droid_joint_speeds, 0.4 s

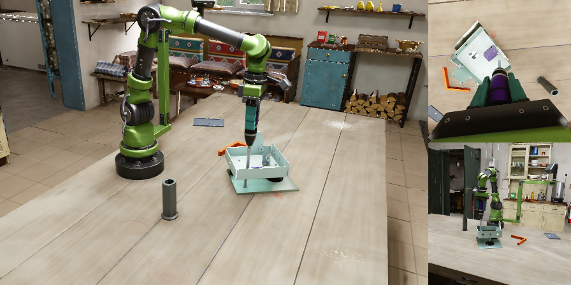R joints 20 12 30 96 -32 88 160, 387 37 995, 0 -1 -100, 10 -99 1, 38. Camera 668 -895 1361, -36 84 -41, 91 41 4

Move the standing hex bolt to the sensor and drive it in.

[0.00, 0.00, 0.00, -0.01, 0.00, 0.01, -0.03, 0.71]
